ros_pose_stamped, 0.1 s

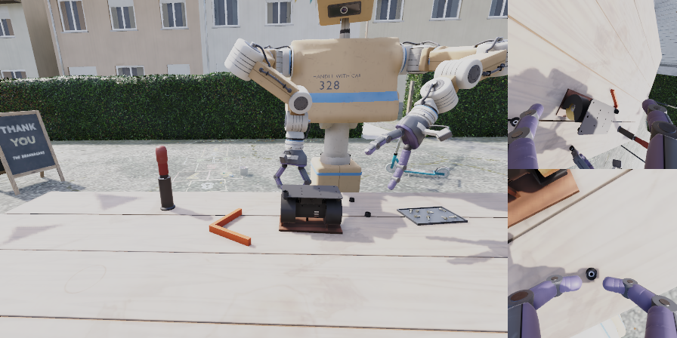R 309 -214 33, 11 -6 -99, -52 -86 0, 24, tips 0 -20 130, 0 20 131. L 513 -14 178, 32 -63 -70, 39 -59 71, 126, tips 0 75 146, 0 -74 147. Base. Camera 1150 -286 366, -96 -6 -28, -5 100 -2
right_pose: {position: {x: 0.3093, y: -0.2145, z: 0.0333}, orientation: {x: 0.961, y: -0.269, z: 0.060, w: 0.015}}
right_gripper: {position: 0.0236}
right_thumb: {thumb_x: 0.0000, thumb_y: -0.0204, thumb_z: 0.1297}
right_index: {index_x: 0.0000, index_y: 0.0198, index_z: 0.1306}
left_pose: {position: {x: 0.5134, y: -0.0138, z: 0.1782}, orientation: {x: 0.887, y: 0.254, z: 0.074, w: 0.378}}
left_gripper: {position: 0.1261}
left_thumb: {thumb_x: 0.0000, thumb_y: 0.0745, thumb_z: 0.1460}
left_index: {index_x: 0.0000, index_y: -0.0740, index_z: 0.1466}
base: {forward: 0.0000, left: 0.0000, turn_left: 0.000}

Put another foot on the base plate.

right_pose: {position: {x: 0.3045, y: -0.2139, z: 0.0160}, orientation: {x: 0.963, y: -0.259, z: 0.068, w: 0.016}}
right_index: {index_x: 0.0000, index_y: 0.0194, index_z: 0.1305}
left_pose: {position: {x: 0.5135, y: -0.0138, z: 0.1784}, orientation: {x: 0.887, y: 0.254, z: 0.074, w: 0.378}}
